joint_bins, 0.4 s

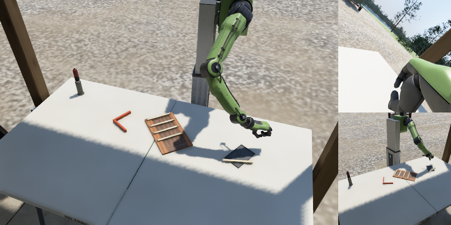R joints -40 54 76 26 39, 288 -484 83, 36 -2 -93, 89 30 33, 1, tips 17 35 106, 18 59 108, 7 44 74, -10 40 66. Torso joints 836. Base. Camera 30 -1664 1197, -17 74 -65, 98 22 -1

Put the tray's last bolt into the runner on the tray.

108 145 117 127 189 3 128 128 128 128 128 128 128 128 128 128 128 128 128 128 128 128
